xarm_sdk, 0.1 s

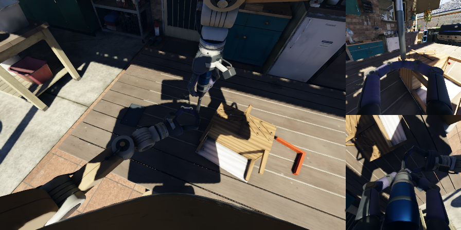R 429 -94 344, 0 0 -100, -50 87 0, 22, tips 0 -20 145, 0 18 146. L 428 -99 220, 50 -87 0, -87 -50 0, 0, tips 0 7 130, 0 -6 130. Base. Head 0 55. Camera 89 0 692, 57 0 -82, 0 -100 0
right.set_servo_cartesian([429.4, -93.9, 343.9, -179.8, 0.0, -150.0])
right.set_gripper_position(151)
right.move_thumb(0.0, -20.5, 145.4)
right.move_index(0.0, 18.5, 145.6)
left.set_servo_cartesian([427.6, -98.9, 220.3, -179.4, -89.7, -60.9])
left.set_gripper_position(0)
left.move_thumb(0.0, 6.6, 129.8)
left.move_index(0.0, -6.1, 130.4)
base.move(0.0, 0.0, 0.0)
head.move(0.0, 55.0)

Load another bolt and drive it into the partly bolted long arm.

right.set_servo_cartesian([429.1, -92.7, 344.7, -179.9, -0.1, -130.9])
right.set_gripper_position(51)
right.move_thumb(0.0, -0.2, 137.0)
right.move_index(0.0, -12.5, 129.6)
left.set_servo_cartesian([427.6, -98.9, 220.7, -181.5, -89.7, -58.8])
left.move_thumb(0.0, 1.7, 126.7)
left.move_index(0.0, 0.5, 126.4)
